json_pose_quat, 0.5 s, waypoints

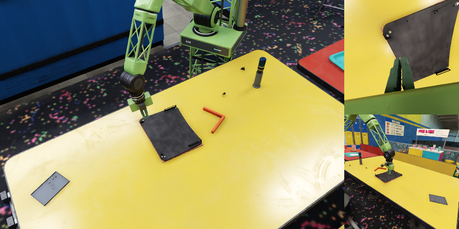R 870 36 849, -3 19 -98, -76 64 14, 5. Base. Camera 1683 663 1971, -59 -34 -73, -48 88 -3
{"arm": {"position": [0.870, 0.036, 0.849], "rotation": [0.028, -0.416, 0.904, 0.093], "gripper": 0.005}, "base": [0.000, 0.000, 0.000]}

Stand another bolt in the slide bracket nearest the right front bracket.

{"arm": {"position": [0.769, 0.064, 0.823], "rotation": [-0.051, -0.443, 0.895, -0.010], "gripper": 0.000}}
